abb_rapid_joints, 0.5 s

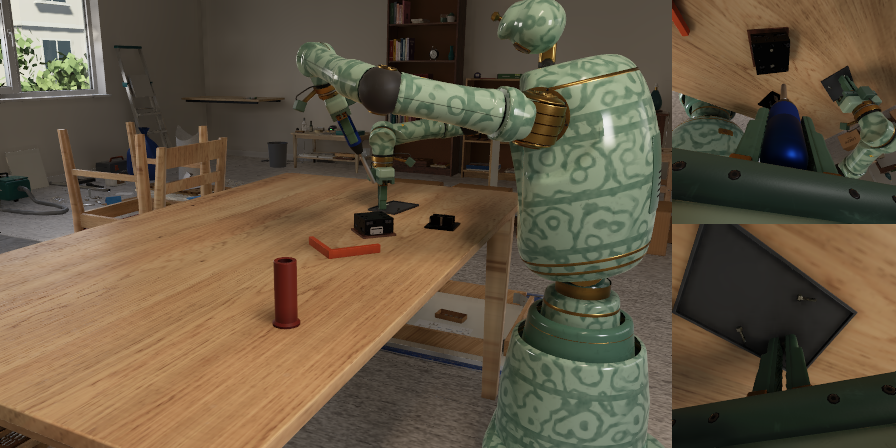R joints 92 31 -88 78 -131 100 161, 600 -187 15, -1 0 -100, -58 82 0, 6. L joints 117 36 -88 77 -89 111 39, 558 140 263, -21 -47 -86, 53 -79 30, 34. Torso joints 207. Base. Camera -71 1533 427, 42 -87 -25, -90 -43 0
T_ROB_R: MoveAbsJ [91.7,31.0,-88.1,77.8,-130.6,100.3,161.1], vmax, fine, tool0;
T_ROB_R: g_MoveTo 6.1;
T_ROB_L: MoveAbsJ [116.8,36.3,-88.3,77.0,-88.7,110.9,38.8], vmax, fine, tool0;
T_ROB_L: g_MoveTo 34.4;
Set_torso [207.4];
Set_base [0.0,0.0,0.0];

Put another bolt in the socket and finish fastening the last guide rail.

T_ROB_R: MoveAbsJ [91.5,31.1,-88.1,78.3,-130.7,100.3,161.4], vmax, fine, tool0;
T_ROB_R: g_MoveTo 21.1;
T_ROB_L: MoveAbsJ [116.7,36.5,-88.1,77.0,-88.5,110.8,38.7], vmax, fine, tool0;
T_ROB_L: g_MoveTo 0.1;
